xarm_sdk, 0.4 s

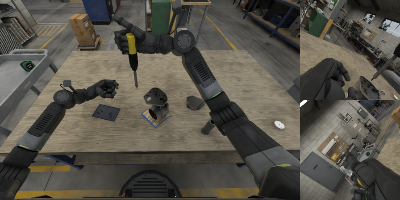R 448 116 1228, -57 82 0, 82 57 0, 0, tips 66 95 80, 22 47 75, 5 45 75, -12 45 75, -29 48 75. L 480 156 981, -13 -96 -26, -99 15 -7, 6, tips 18 -32 106, 18 -63 107, 6 -43 74, -10 -40 66, -21 -39 60. Base. Head 0 50. Camera 79 2 1410, 63 0 -78, 0 -100 0
right.set_servo_cartesian([447.7, 116.2, 1228.4, -134.0, -89.6, 79.0])
right.set_gripper_position(0)
right.move_thumb(65.6, 95.1, 79.6)
right.move_index(21.8, 46.6, 75.1)
right.move_middle(4.8, 45.4, 75.3)
right.move_ring(-11.6, 44.7, 75.3)
right.move_little(-29.0, 47.6, 75.2)
left.set_servo_cartesian([479.5, 156.0, 980.8, -165.0, -74.4, -113.1])
left.set_gripper_position(57)
left.move_thumb(17.9, -31.5, 106.4)
left.move_index(18.0, -62.6, 107.3)
left.move_middle(6.0, -43.3, 74.0)
left.move_ring(-9.6, -40.1, 66.1)
left.move_little(-21.0, -39.1, 59.6)
base.move(0.0, 0.0, 0.0)
head.move(0.0, 49.9)

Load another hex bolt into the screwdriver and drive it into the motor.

right.set_servo_cartesian([467.2, 29.5, 1207.2, -163.6, -89.3, 108.8])
right.move_thumb(64.4, 95.5, 80.2)
right.move_index(22.0, 47.1, 72.2)
right.move_middle(4.8, 45.7, 70.9)
right.move_ring(-11.6, 45.2, 72.6)
right.move_little(-29.0, 47.3, 73.8)
left.set_servo_cartesian([489.0, 166.9, 963.2, -178.5, -58.2, -110.1])
left.set_gripper_position(59)
left.move_thumb(18.0, -31.7, 106.4)
left.move_index(18.0, -62.3, 107.2)
left.move_middle(5.8, -43.7, 73.8)
left.move_ring(-9.7, -40.3, 66.0)
left.move_little(-20.9, -39.2, 59.1)
